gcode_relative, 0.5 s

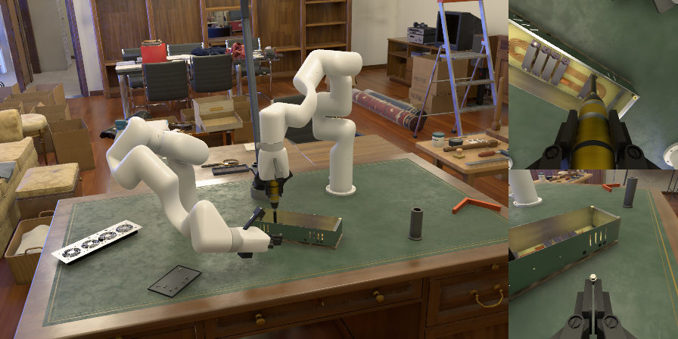R 508 -89 72, -27 91 -30, 96 28 0, 2. L 364 -46 184, 0 0 -100, -6 -100 0, 33. Camera 1867 -446 856, -91 20 -36, 23 97 -5

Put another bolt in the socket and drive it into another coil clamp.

T1 G91 G1 X-1.8 Y2.6 Z0.3 A0.2 B-0.2 C0.1 S0.0
T2 G91 G1 X0.0 Y0.4 Z0.3 A0.0 B0.0 C0.0 S0.0
